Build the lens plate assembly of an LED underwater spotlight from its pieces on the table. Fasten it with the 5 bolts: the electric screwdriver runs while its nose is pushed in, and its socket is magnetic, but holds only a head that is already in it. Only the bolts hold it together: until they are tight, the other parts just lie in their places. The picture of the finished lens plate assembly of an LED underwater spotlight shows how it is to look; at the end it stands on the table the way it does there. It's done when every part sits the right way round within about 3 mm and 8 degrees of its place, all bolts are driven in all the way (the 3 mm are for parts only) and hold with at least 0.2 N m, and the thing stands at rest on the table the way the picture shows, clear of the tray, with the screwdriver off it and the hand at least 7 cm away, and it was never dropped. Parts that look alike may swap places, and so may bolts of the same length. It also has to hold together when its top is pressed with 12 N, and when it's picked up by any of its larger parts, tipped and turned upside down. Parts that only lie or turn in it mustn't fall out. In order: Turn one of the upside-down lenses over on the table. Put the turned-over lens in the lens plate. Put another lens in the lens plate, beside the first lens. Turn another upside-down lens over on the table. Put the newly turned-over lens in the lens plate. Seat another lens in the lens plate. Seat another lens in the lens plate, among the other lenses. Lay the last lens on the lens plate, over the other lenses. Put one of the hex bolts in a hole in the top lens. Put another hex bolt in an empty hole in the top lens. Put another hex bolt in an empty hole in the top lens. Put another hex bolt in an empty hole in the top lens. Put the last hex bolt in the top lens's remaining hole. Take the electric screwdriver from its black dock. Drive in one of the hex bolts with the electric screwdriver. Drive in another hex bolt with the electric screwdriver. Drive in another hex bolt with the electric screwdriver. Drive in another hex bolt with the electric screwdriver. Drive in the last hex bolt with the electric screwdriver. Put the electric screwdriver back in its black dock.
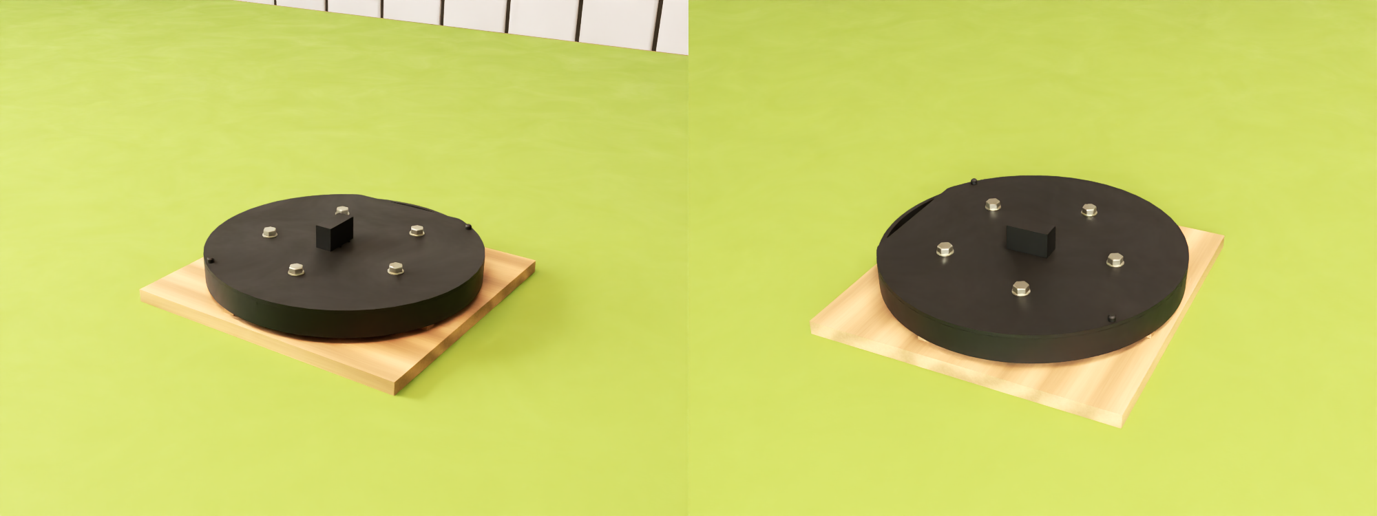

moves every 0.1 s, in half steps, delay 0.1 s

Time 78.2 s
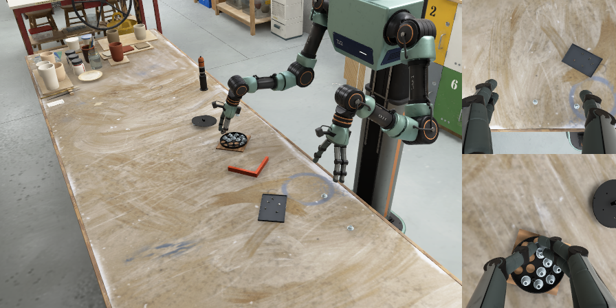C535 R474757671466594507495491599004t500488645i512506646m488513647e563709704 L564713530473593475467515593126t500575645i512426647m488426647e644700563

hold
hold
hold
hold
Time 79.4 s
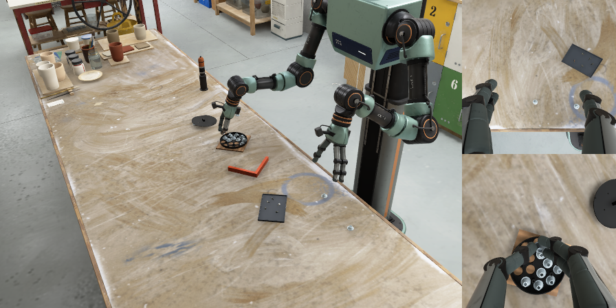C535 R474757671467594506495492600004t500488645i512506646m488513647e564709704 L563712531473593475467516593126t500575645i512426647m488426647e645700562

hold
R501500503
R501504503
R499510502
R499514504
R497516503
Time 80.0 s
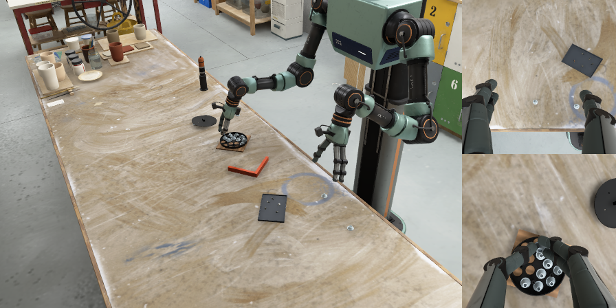C535 R473758671467594506495492600004t500488645i512506646m488513647e564709704 L563712531473593475467516593126t500575645i512426647m488426647e645700562

R499518504
R499514502
R499510502
R499504502
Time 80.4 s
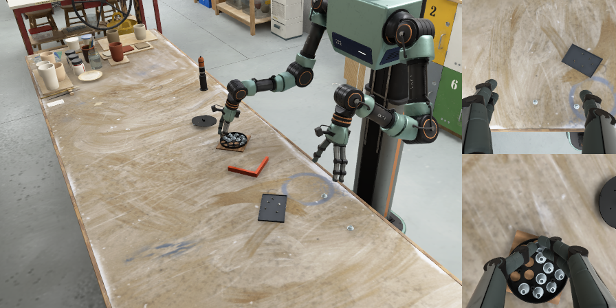C535 R473762672467594506495491600004t500488645i512506646m488513647e563709704 L563712531473593475467516593126t500575645i512426647m488426647e645700562

hold
hold
R502498501
hold
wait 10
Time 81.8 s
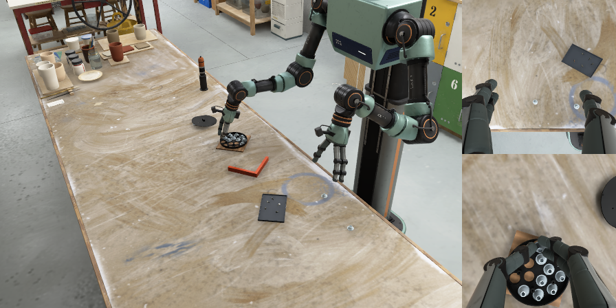C535 R473763672467594506495492600004t500488645i512506646m488513647e563709704 L563712531473593475467516593126t500575645i512426647m488426647e645700562

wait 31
R504502499
R505504497
R505510497500502500500
R504512499
R504512501
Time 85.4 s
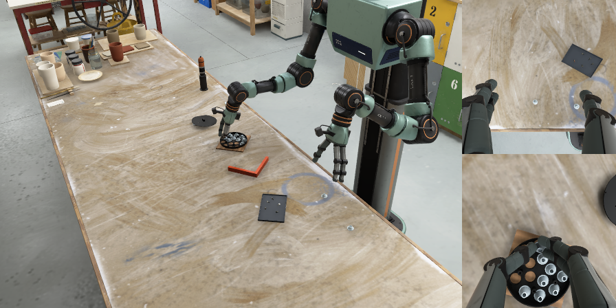C535 R473764671467594507496491600004t500488645i512506646m488513647e564709704 L563712531473593475467516593126t500575645i512426647m488426647e645700562

R502510501
R502506501
R502502501
hold
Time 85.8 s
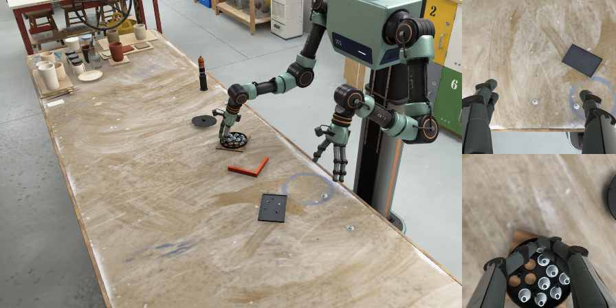C535 R473766671467594507496491600004t500488645i512506646m488513647e564709703 L563712531473593475467516593126t500575645i512426647m488426647e645700562

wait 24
R502500501
hold
R502502501
R502502501
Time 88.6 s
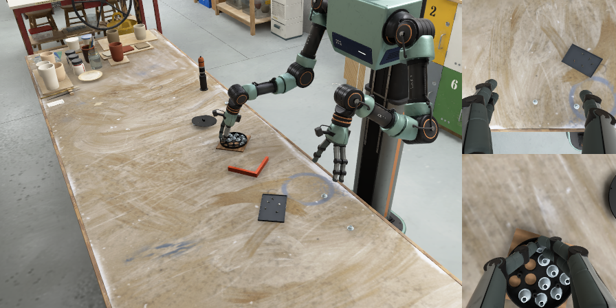C535 R474767671467594507496491600004t500488645i512506646m488513647e564709703 L563712531473593475467516593126t500575645i512426647m488426647e645700562

R502502501
R502502501
hold
R501500503
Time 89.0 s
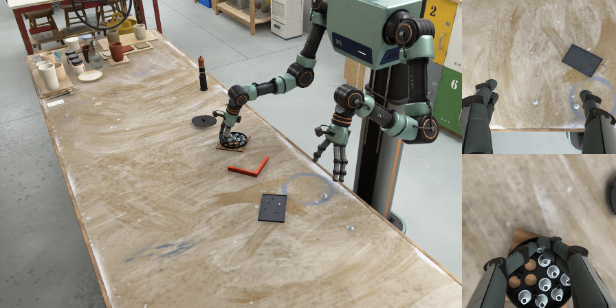C535 R474768671467594507496491600004t500488645i512506646m488513647e564709703 L563712531473593475467516593126t500575645i512426647m488426647e645700562

R501502503
hold
R502500501
hold
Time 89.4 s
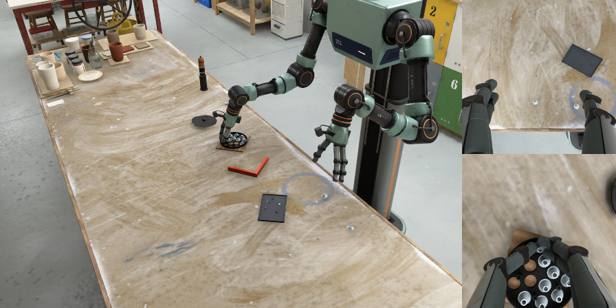C535 R474768671467594507496491600004t500488645i512506646m488513647e564709703 L563712531473593475467516593126t500575645i512426647m488426647e645700562

Rt500501500m500499500
Rt500499500i500501500m500501500
Rt500497500i500503500m500503500
Rt500496500i500504500m500504500
Rt500496500i500504500m500504500
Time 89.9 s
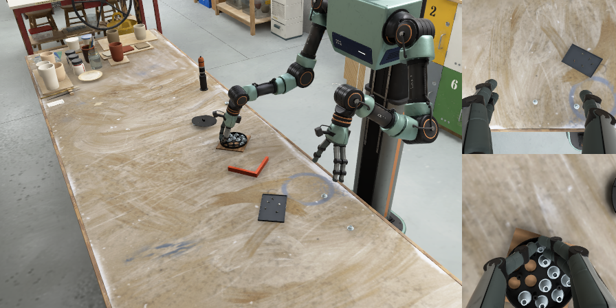C535 R474768671467594507496491600006t500487645i512507646m488514647e564709703 L563712531473593475467516593126t500575645i512426647m488426647e645700562

Rt500498500
Ri500502500
Rm500502500
Ri500501500
hold
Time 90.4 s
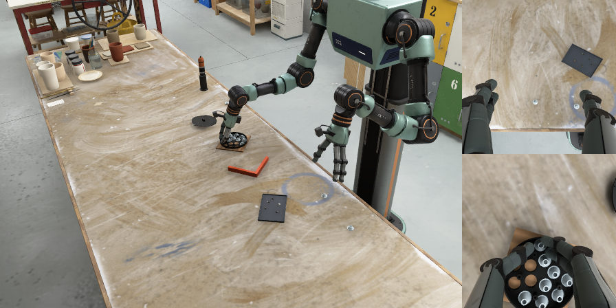C535 R474768671467594507496491600013t500484645i512512646m488518647e564709703 L563712531473593475467516593126t500575645i512426647m488426647e645700562

Rm500500501
Rm500499500
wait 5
R501494503
R499490502
R499488502i500503500m500499500
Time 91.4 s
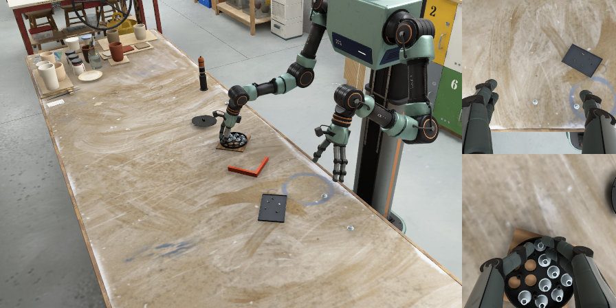C535 R474768671467594507496491600013t500484645i512512646m488517647e564709703 L563712531473593475467516593126t500575645i512426647m488426647e645700562

R500488500501500498500t500499500i500503501
R502488501501500492500i500503501
R499488502500502481500
R494490504501504473500
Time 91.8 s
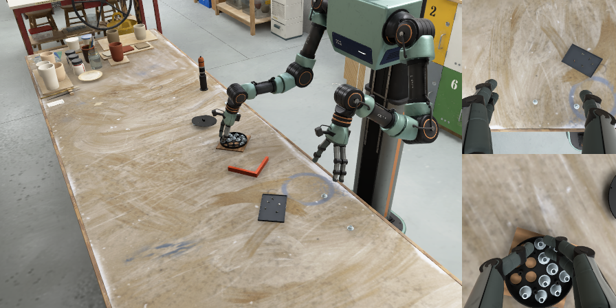C535 R474766671470595507496491600015t500483645i512515647m488516647e563708703 L563712531473593475467516593126t500575645i512426647m488426647e645700562

R492492506502504469500i500501500
R494492504500502468500
R496492505501502473500
R498492506501502479500
